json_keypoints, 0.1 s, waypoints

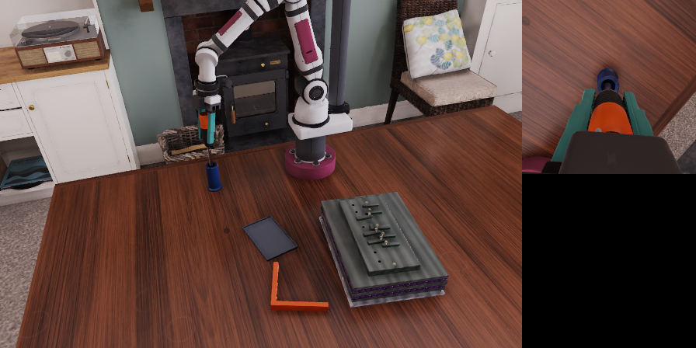R 23 -340 955, 8 -15 -98, -86 -51 1, 30. Camera 1127 -416 1604, -79 17 -59, 25 97 -5
{"arm": {"points": [12.8, -321.7, 1073.0, 44.4, -327.4, 954.7, 1.3, -352.7, 955.0]}}

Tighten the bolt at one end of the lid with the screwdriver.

{"arm": {"points": [43.7, -318.4, 1112.7, 63.9, -328.6, 994.4, 48.3, -341.1, 994.5]}}
